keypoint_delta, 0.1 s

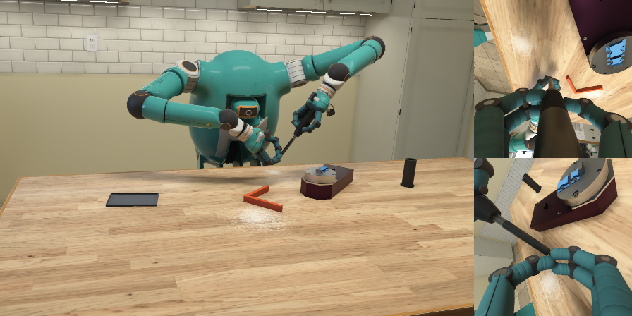R 165 438 1542, 79 57 21, -27 64 -72, 0, tips 0 -5 128, 12 5 129, -12 5 129. L 228 343 1552, -53 82 -20, 42 6 -90, 19, tips 0 20 129, 12 -17 130, -12 -14 130. Base. Camera 527, 1 28 96, 100 -4 0

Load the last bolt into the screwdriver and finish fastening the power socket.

R500500500501496504499502497t500501500i500499499m500499500 L503496501493498512506499486t500487494i500515491m500508497
